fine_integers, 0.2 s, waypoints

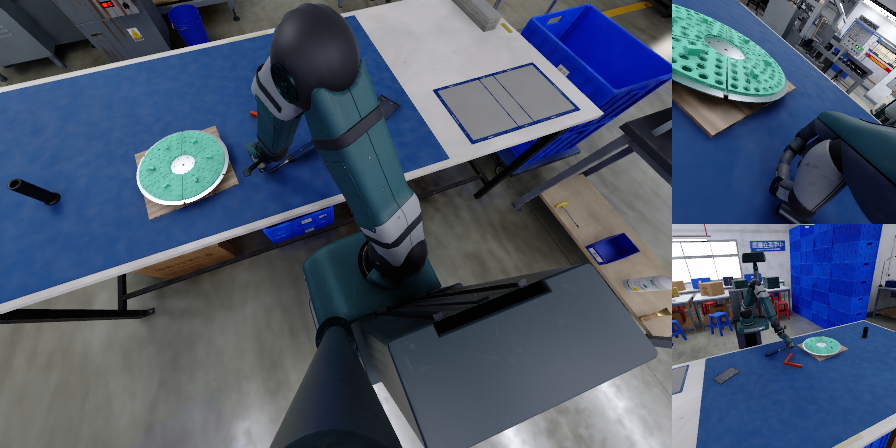R 528 257 11, 2 15 -99, 96 29 6, 0, tips 18 41 105, 19 53 107, 7 45 63. Base. Camera -7 155 676, 34 -12 -93, -33 -95 0
52841,25697,1132,-18218,-24558,-2035,0,1790,4051,10527,1920,5347,10699,664,4501,6265,0,0,0

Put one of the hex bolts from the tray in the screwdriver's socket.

51897,25414,912,-18172,-24137,-979,0,1890,4651,10227,2020,4747,10400,665,4426,6329,-1,0,-1
